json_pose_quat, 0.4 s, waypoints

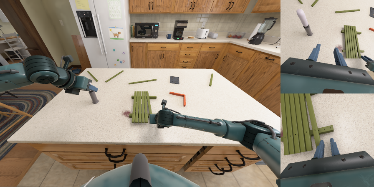R 466 -104 41, 56 0 -83, -1 -100 0, 21. L 490 248 261, 63 -11 -77, -17 -98 0, 45. Base. Head 0 39. Camera 115 0 534, 78 0 -63, 0 -100 0
{"right": {"position": [0.466, -0.104, 0.041], "rotation": [0.001, 0.957, -0.003, 0.290], "gripper": 0.021}, "left": {"position": [0.490, 0.248, 0.261], "rotation": [0.031, 0.937, -0.082, 0.339], "gripper": 0.045}, "base": [0.000, 0.000, 0.000], "head": [0.001, 0.678]}

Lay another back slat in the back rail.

{"right": {"position": [0.466, -0.091, 0.042]}, "left": {"rotation": [0.029, 0.935, -0.083, 0.344]}, "head": [-0.010, 0.678]}
